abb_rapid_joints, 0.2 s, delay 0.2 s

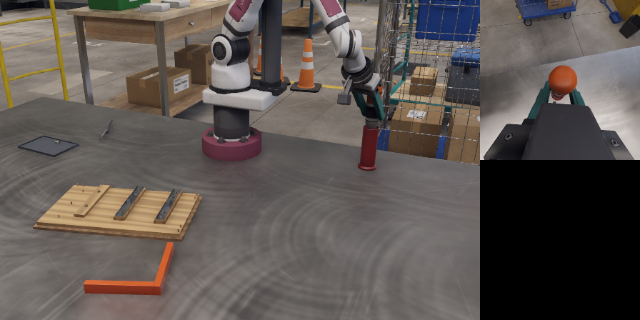R joints -73 25 118 36 58 -143, -39 378 910, -57 19 -80, 31 95 0, 34. Camera 1176 582 1318, -82 -39 -41, -42 91 -1
MoveAbsJ [-73.3,25.0,117.7,36.2,58.2,-143.4], vmax, fine, tool0;
g_MoveTo 34.4;

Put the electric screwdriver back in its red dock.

MoveAbsJ [-73.5,25.1,117.7,36.0,57.7,-142.9], vmax, fine, tool0;
g_MoveTo 50.4;
